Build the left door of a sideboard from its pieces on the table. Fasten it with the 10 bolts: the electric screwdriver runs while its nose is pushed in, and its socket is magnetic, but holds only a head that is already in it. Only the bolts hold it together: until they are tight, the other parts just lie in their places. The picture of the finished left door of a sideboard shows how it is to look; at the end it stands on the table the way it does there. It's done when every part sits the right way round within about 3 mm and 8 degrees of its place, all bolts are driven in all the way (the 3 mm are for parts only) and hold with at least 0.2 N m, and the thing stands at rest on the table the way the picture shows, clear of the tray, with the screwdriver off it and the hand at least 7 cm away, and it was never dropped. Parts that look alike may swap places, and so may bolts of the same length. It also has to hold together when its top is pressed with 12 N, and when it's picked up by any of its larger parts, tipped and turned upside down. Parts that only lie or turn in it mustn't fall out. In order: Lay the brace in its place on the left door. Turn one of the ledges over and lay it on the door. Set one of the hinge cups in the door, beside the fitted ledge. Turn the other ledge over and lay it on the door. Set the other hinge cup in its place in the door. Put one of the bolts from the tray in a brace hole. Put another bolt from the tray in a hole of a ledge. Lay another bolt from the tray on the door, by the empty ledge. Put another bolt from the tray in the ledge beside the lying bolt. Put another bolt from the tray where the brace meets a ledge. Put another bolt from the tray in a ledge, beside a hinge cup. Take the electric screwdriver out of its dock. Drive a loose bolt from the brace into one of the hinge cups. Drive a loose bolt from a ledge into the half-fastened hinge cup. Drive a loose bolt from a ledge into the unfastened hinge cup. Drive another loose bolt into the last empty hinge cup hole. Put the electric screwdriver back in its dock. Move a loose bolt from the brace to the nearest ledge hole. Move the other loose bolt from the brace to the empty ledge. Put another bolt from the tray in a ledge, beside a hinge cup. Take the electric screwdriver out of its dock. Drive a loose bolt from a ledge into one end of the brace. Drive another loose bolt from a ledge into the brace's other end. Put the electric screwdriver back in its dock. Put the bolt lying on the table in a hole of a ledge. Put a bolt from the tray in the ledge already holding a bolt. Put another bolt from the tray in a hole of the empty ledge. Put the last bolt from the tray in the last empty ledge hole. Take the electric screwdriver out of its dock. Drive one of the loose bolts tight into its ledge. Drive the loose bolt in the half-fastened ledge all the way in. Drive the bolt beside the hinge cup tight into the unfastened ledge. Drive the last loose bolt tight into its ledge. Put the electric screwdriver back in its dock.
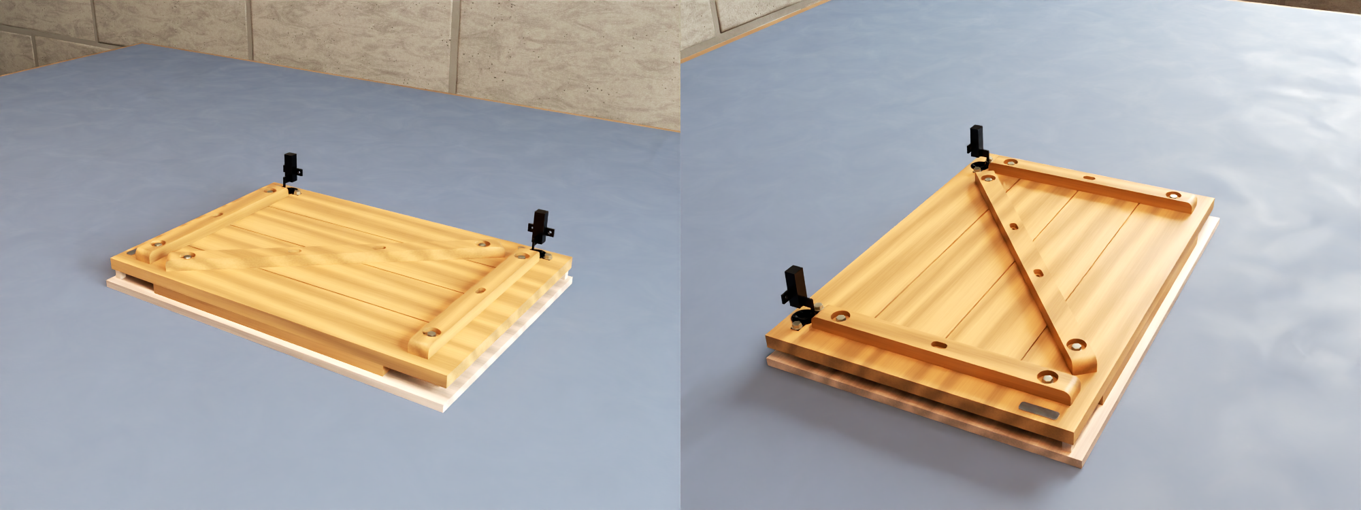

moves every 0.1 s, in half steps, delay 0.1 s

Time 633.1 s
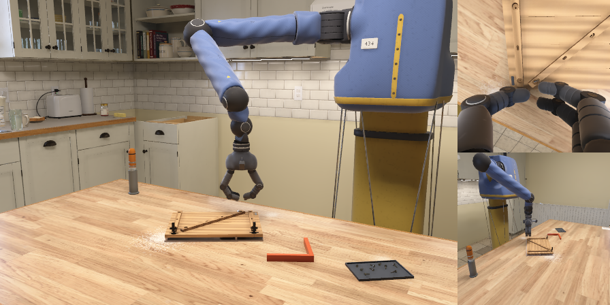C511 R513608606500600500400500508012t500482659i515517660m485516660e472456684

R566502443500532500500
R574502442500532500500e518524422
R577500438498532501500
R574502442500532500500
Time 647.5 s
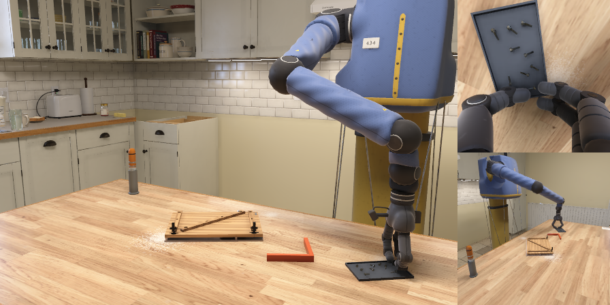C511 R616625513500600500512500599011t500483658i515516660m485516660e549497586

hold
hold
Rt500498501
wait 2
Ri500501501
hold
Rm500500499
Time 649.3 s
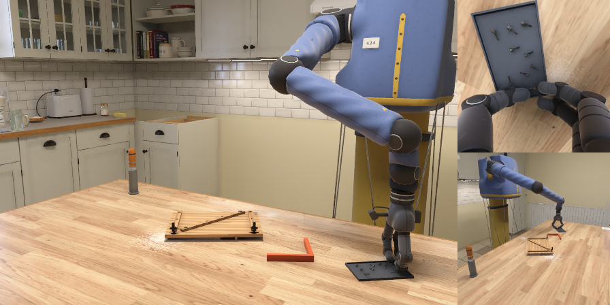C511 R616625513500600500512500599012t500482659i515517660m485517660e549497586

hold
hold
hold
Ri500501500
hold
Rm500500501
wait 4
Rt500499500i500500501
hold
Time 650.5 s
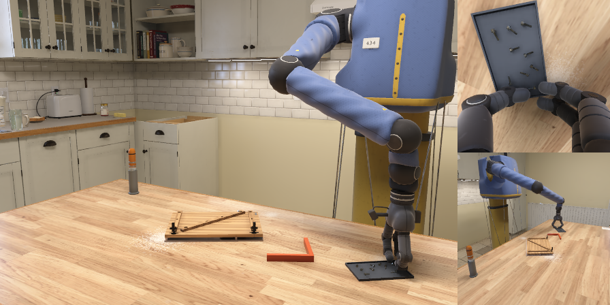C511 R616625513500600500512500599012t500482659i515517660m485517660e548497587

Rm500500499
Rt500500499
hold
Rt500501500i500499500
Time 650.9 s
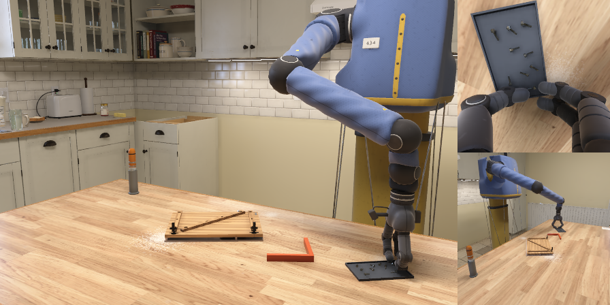C511 R616625513500600501512499599013t500481659i515517660m485517660e549497586

hold
hold
hold
R501498502
Rm500499500
Ri500501500
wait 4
Rm500499501
Rt500499500
hold
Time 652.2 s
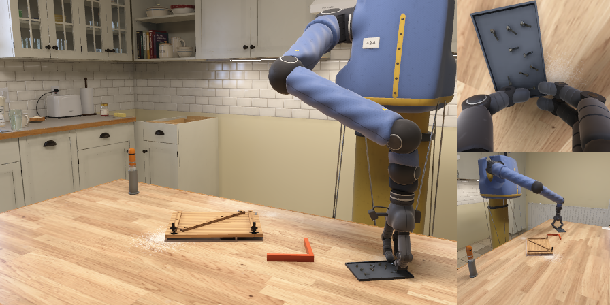C511 R616625513500600500512500599012t500482659i515516660m485517660e548497587

hold
hold
Rt500505500i500495500m500494499
hold
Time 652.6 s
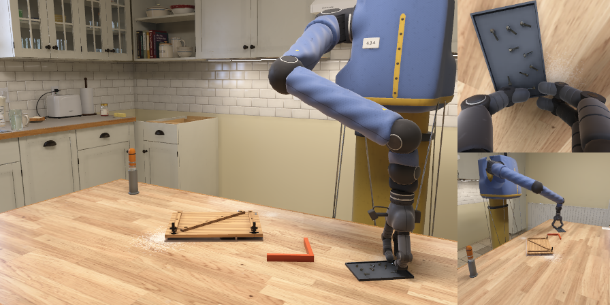C511 R616625513500600500512499599012t500481659i515516660m485516661e548497587

Rt500505500i500495500m500494499
Rt500504500i500495500m500494499
Rt500503500i500495500m500494499
Rt500503500i500500499m500494499
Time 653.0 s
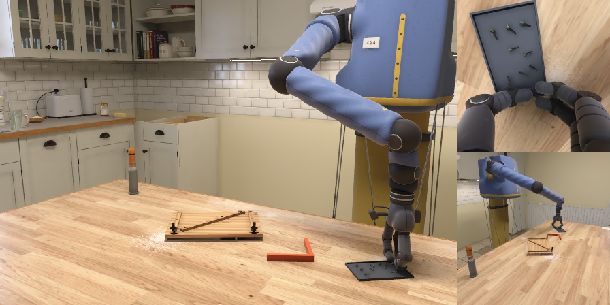C511 R616625513500600500512499599003t500487658i515512660m485513661e548497587

Rt500504500i500502500
Rt500501499i500498499m500496497
Rt500502498i500495499m500495497
hold
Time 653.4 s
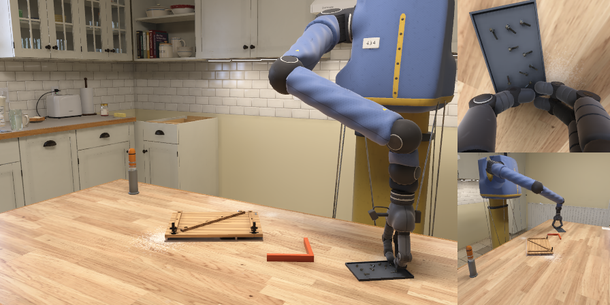C511 R616625513500600501512499599000t500491658i515510660m485511662e548497587

hold
Rm500495497
Ri500499500
R497494499
R497488499t500500501m500496498
R497484499
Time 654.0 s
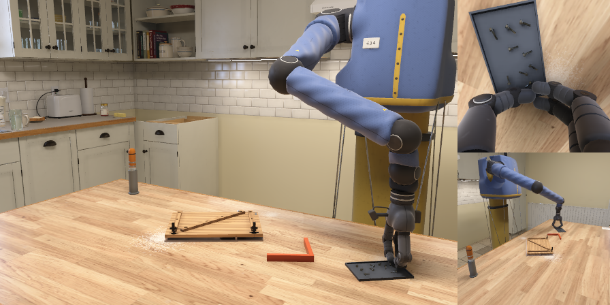C511 R616625513500600501512499599000t500491657i515506659m485510661e548497587

R502482499
R502484499
R502488499
hold
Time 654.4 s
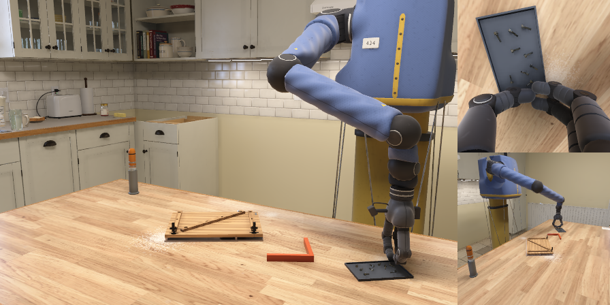C511 R615622513500600500512500599000t500491658i515506659m485507659e547495587

R503498501
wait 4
Rt500499500i500501500m500501500
Rt500495501i500506501m500505501
Rt500492501i500510501m500509501
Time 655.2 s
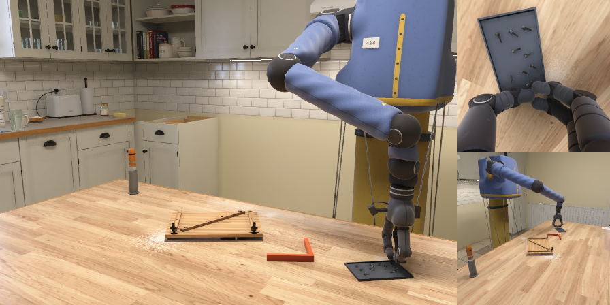C511 R615622513500600500512500599000t500491658i515506659m485507659e547495586

Rt500492501i500509501
Rt500495500
Rm500503500
hold
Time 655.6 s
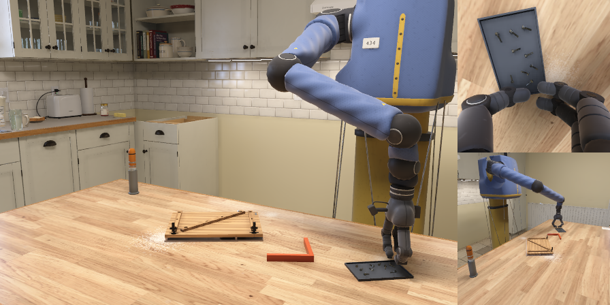C511 R615622513500600500512500599011t500482659i515516660m485516660e547495586

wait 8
R506498499
R514498497499500503500
R521492497
R523484498
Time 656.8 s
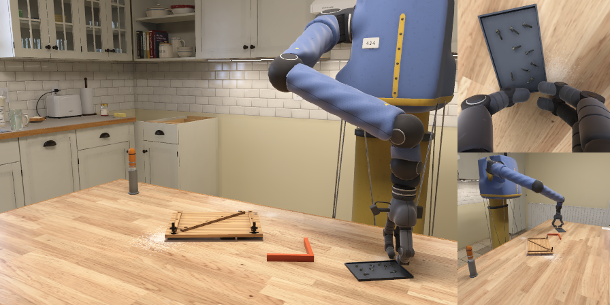C511 R617622512499600500512500599012t500482659i515516660m485517660e548495586

R517482498
R509490500
hold
hold
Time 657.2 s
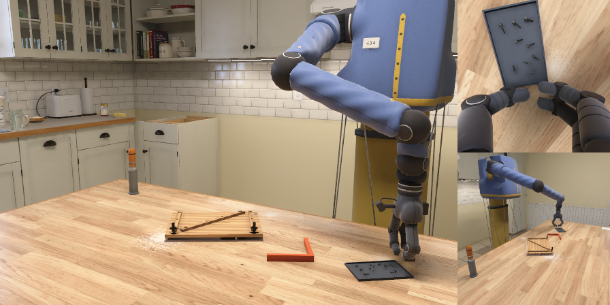C511 R620619512499600500512500599012t500482659i515516660m485517660e550494584

hold
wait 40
R497498499500508500500
R493498495500520500500
R486496489500536500500
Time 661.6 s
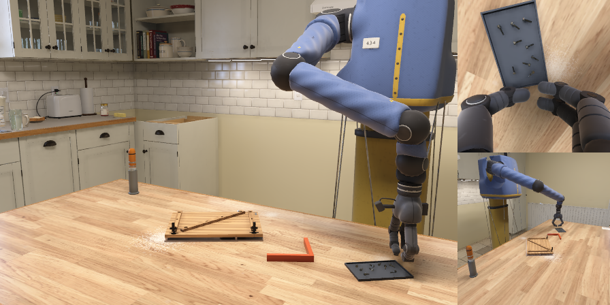C511 R619619512499600500517500599012t500482659i515516660m485517660e550494585

R480494485500548500500
R475496485500554500500e497494499
R478500486500556500500e500488496
R480498487500546500500
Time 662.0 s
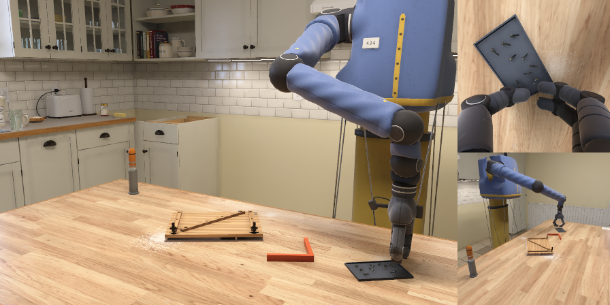C511 R614619508500600501552500586012t500482659i515516660m485517660e549495586

R488498493500532500500
R496498497498518501500
R500498500
hold
